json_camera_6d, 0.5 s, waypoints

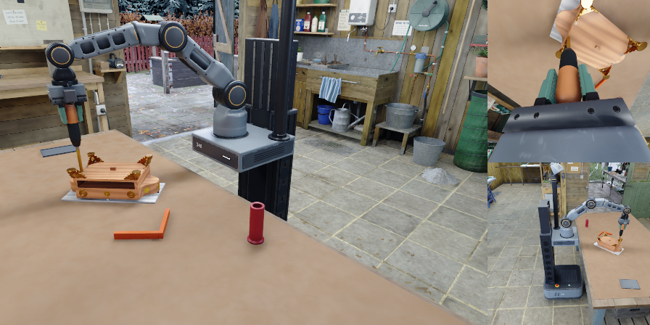R -539 -141 1016, -2 92 39, 78 -23 58, 33. Base. Camera 549, 3 -92 -39
{"arm": {"position": [-0.539, -0.141, 1.016], "rotation": [-0.620, -0.323, 0.715, 0.784, -0.226, 0.577], "gripper": 0.033}, "base": [0.000, 0.000, 0.000]}

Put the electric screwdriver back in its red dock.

{"arm": {"position": [-0.538, -0.147, 1.013], "rotation": [-0.624, -0.322, 0.712, 0.781, -0.226, 0.582], "gripper": 0.020}, "base": [0.000, 0.000, 0.000]}
